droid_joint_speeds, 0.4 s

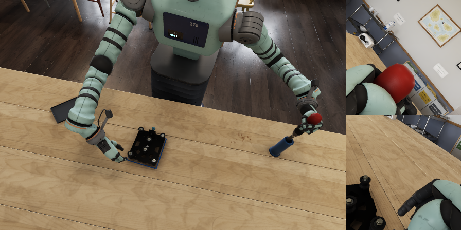R joints 63 21 -18 58 96 -90 11, 622 -61 837, -31 30 -90, 71 71 -1, 15, tips 13 20 105, 13 58 105, 6 37 62. L joints -23 37 45 122 101 -29 68, 392 500 1012, 79 -61 9, -61 -78 10, 0, tips 13 -48 96, 16 -30 99, 4 -31 98. Torso joints 192. Base. Camera 846 158 1554, -53 -12 -84, -32 94 7

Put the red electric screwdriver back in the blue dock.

[0.00, 0.00, 0.00, 0.00, 0.00, 0.00, 0.00, 0.82, 0.000, 0.000, 0.000, 0.000, 0.000, 0.000, 0.000, 0.000, 0.000, 0.10, -0.21, -0.09, -0.13, 0.22, -0.09, -0.43, 1.00, 0.000, 0.000, 0.000, 0.000, 0.000, 0.000, 0.000, 0.000, 0.000, 0.000, 0.000, 0.000, 0.000]
